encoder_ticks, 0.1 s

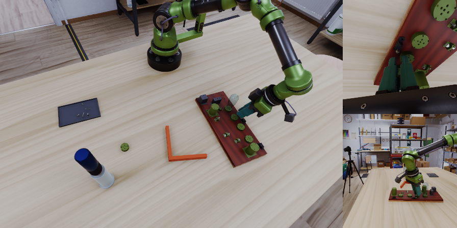R joints -39 59 -47 72 -2 99 119, 453 84 52, -30 -19 -93, 43 -90 5, 10. Camera 622 -380 588, -45 34 -83, 52 85 7
1604,2716,1519,2867,2028,3172,3402,10

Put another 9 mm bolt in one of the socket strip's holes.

1601,2710,1519,2869,2020,3172,3390,10
